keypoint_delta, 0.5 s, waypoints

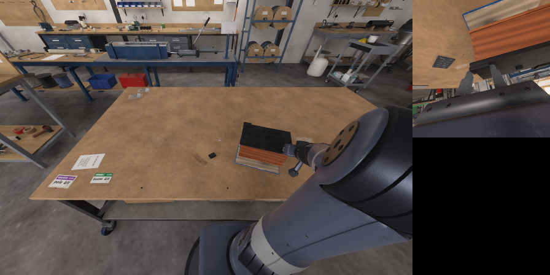R 392 496 403, 22 71 67, -95 0 30, 41. Base. Head 0 45. Camera 698, 0 71 70, 100 0 0

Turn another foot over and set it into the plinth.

R500500500514500496486501505 B500500500
